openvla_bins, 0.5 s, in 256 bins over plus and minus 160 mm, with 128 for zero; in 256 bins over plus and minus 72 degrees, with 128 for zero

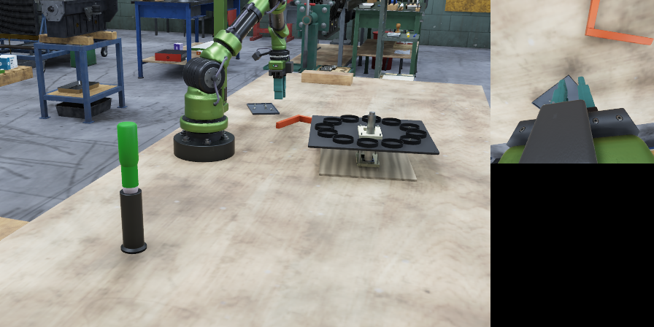R 120 -237 1982, 4 95 31, -34 30 -89, 24. Camera 504, 1 -94 -33

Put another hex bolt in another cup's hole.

85 138 184 128 90 113 64
